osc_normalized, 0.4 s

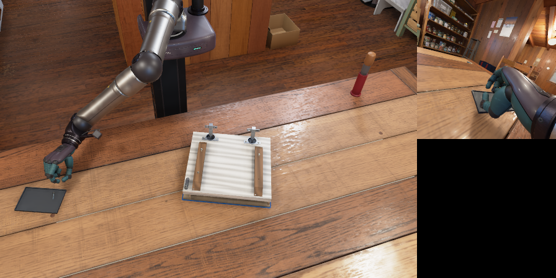R 518 -508 60, 63 -22 -74, 49 -62 61, 3, tips 18 34 107, 18 60 108, 6 44 74, -10 40 66, -21 39 60. Base. Camera 1363 -252 1087, -64 21 -74, 30 95 1

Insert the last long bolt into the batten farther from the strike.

[-0.008, -0.040, -0.011, -0.180, -0.096, -0.380, 0.94, 0.000, 0.000, 0.000, 0.000, 0.000, 0.000, 0.000, 0.000, 0.000, 0.000, 0.000, 0.000, 0.000, 0.000, 0.000, 0.000, 0.000, 0.000]
